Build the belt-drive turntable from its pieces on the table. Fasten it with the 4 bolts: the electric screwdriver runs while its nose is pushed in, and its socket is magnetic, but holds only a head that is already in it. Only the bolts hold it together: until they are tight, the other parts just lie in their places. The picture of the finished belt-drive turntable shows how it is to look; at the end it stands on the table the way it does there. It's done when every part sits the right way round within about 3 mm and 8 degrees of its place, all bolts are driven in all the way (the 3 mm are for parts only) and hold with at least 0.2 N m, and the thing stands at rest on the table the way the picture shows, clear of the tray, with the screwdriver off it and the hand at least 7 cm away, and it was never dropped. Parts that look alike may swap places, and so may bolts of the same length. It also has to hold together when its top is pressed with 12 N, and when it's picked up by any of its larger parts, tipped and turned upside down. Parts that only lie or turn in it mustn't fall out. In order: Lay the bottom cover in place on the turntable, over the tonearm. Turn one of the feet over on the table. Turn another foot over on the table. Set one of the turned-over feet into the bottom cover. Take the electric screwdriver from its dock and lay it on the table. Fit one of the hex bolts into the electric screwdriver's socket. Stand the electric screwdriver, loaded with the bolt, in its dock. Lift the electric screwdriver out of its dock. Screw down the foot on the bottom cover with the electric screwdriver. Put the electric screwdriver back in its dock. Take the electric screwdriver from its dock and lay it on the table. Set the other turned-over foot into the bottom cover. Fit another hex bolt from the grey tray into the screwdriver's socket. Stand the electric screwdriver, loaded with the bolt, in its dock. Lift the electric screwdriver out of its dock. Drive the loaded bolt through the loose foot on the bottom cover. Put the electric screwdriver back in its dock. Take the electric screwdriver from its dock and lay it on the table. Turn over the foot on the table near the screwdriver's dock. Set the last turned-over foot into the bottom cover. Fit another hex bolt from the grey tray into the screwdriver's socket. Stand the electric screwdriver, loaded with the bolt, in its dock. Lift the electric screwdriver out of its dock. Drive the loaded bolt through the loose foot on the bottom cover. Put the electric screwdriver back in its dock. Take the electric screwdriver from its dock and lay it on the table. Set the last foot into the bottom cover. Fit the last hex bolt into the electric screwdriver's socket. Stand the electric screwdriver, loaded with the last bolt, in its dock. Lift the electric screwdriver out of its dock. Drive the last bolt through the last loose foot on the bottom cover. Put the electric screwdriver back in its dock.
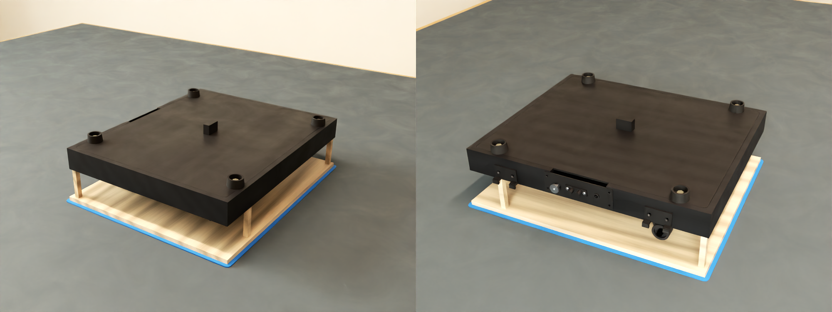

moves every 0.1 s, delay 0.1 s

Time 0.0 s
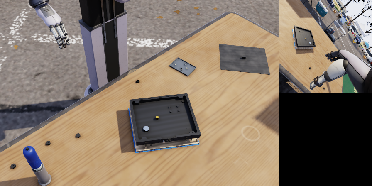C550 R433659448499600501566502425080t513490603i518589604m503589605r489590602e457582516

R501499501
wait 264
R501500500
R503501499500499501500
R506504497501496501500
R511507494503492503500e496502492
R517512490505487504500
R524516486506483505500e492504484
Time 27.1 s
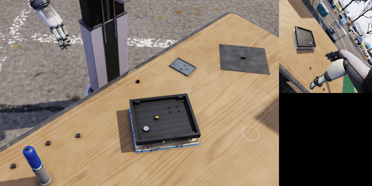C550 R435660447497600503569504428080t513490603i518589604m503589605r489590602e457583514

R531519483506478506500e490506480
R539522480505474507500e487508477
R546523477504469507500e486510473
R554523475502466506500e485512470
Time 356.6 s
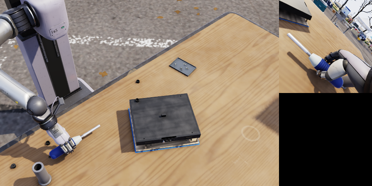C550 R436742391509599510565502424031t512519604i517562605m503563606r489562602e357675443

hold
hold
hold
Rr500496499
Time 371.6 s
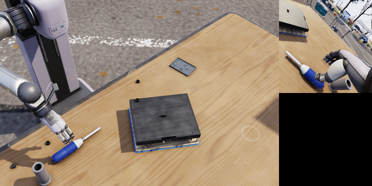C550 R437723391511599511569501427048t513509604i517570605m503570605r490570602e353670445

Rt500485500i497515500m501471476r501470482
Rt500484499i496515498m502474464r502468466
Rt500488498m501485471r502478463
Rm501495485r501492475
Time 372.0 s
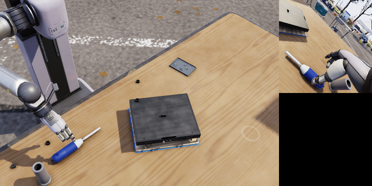C550 R437723391511599511569501427057t512493604i514587605m505539575r491537576e353670445

Rm500498494
Rm500500496r500500495
Rm500501496r500501496
hold
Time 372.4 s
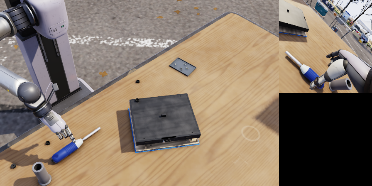C550 R437723391511599511569501427060t512489603i513589604m505536564r492533557e353670445

hold
hold
B501502500
B503508500
B506518500
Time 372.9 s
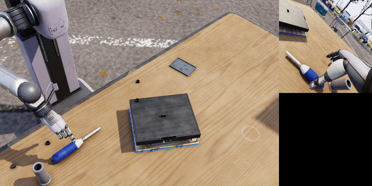C550 R437723391511599512569501427061t512489603i513589604m505537562r492534555e354670445

B510529500
B514540499
B518549499
B520556499
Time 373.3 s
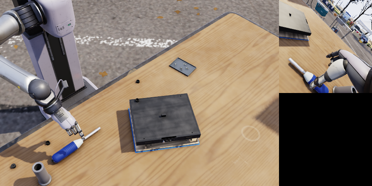C550 R449723396511599511569501427061t512489603i513589604m505537562r492534555e369670451

B522561499
B523565499
B523566500
B523566500
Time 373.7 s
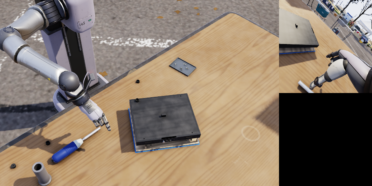C550 R474723406511599511568501427061t512489603i513589604m505537562r492534555e394670461

B522563499
B521559499
B519553499
B516545500
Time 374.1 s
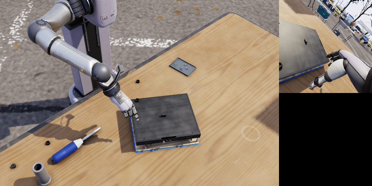C550 R499723416511599511568501427061t512489603i513589604m505537562r492534555e418671471

B512535500
R499499501 B508524500
B505514499
hold
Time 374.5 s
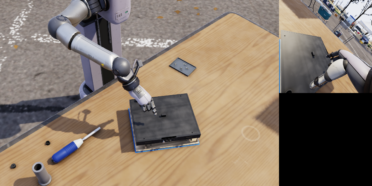C550 R512723422511599511568501427061t512489603i513589604m505537562r492534555e429670476

hold
hold
hold
hold
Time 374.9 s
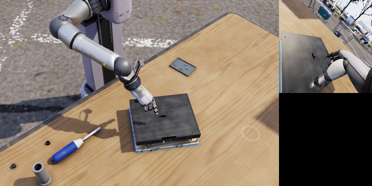C550 R512723422511599511568501427061t512489603i513589604m505537562r492534555e429670476

hold
hold
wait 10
Rt500502501i500498501
R503499505500498500500t500508501i499492500
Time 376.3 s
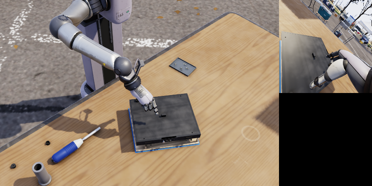C550 R512723422511599511568501427060t512490603i513588604m505537562r492534555e429670476

R507499512500495500500t500511497i499489496
R514499522499490500500t500512494i500487489
R521499532499485500500i501489487
R529499543498480500500i501490491
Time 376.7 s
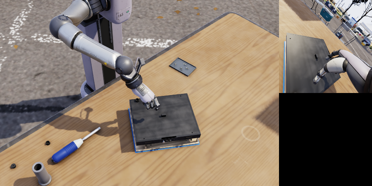C550 R515723426510599512574501432033t516508603i513571595m505537562r492534555e429670476

R535499553498475500500i501490496
R539499560498472500500t499496489i501490499e513499497
R541500563498471501500t499501487i501488500
R541500564498470501500t500509491i501490500
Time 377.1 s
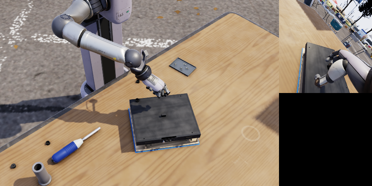C550 R526723443506599512589500455028t513507595i514558591m505537562r492534555e433669475

R542499564498470501500t501510495i501495500
R542498564499470500500t501510498i500496500e530501496
R542498565499470500500t501511499i500498500
R541499565499470500500t501509500
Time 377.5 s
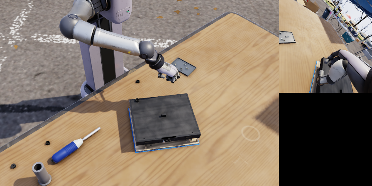C550 R538723462502599511599500484012t514519591i515552592m505537562r492534555e442669474

R541499564498470500500t500504500i500498500
R541500565498470500500t500503498i501492497m500500499r500500499e544505501
R542501565498470500500t501511494i503486492m500500497r500500497
R541508564499470500500t503519490i504482488
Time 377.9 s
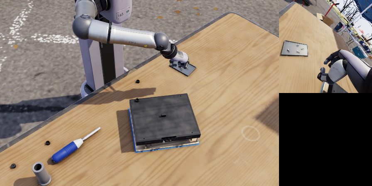C550 R550723481498600509599501516001t514527589i516544588m505537561r492534554e455669474

R540517562499471500500t500496502i499507503m500499500r500500499
R533528553499474500500t500496503m500500503r500500503
R525535542499479500500m500500503r500500503
R516535528499485500500t500499502
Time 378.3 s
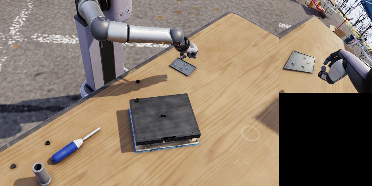C550 R561730498495600507590502543003t515528590i515550591m505537562r492534555e470674477

R510529518499489499500t500500501e518522504
R506520511
hold
hold
